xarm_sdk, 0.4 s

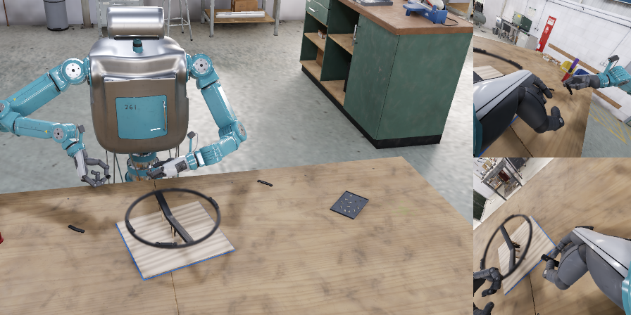R 472 -144 130, 20 90 -40, 75 -40 -52, 0, tips 18 36 106, 19 58 107, 7 45 63. L 455 0 141, -52 -77 -36, -82 57 -2, 13, tips 17 -27 106, 17 -66 108, 7 -43 74. Base. Camera 1930 -95 1093, -82 23 -52, 24 97 5
right.set_servo_cartesian([472.2, -143.6, 130.4, -127.3, -48.9, 17.4])
right.set_gripper_position(4)
right.move_thumb(18.0, 36.0, 106.0)
right.move_index(18.6, 57.9, 107.1)
right.move_middle(6.7, 45.0, 62.6)
left.set_servo_cartesian([455.4, 0.3, 140.8, -176.7, -69.1, -127.7])
left.set_gripper_position(112)
left.move_thumb(16.9, -27.3, 106.4)
left.move_index(17.3, -66.4, 107.6)
left.move_middle(6.6, -43.3, 74.3)
base.move(0.0, 0.0, 0.0)

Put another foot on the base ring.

right.set_servo_cartesian([488.3, -64.6, 163.6, -99.3, -51.9, -3.8])
right.set_gripper_position(0)
right.move_thumb(18.4, 40.4, 103.7)
right.move_index(19.4, 53.4, 104.7)
right.move_middle(6.8, 45.0, 62.5)
left.set_servo_cartesian([446.9, 3.5, 143.5, -216.0, -80.0, -78.3])
left.set_gripper_position(109)
left.move_thumb(16.9, -27.1, 106.5)
left.move_index(17.1, -66.5, 107.6)
left.move_middle(6.6, -43.4, 74.5)
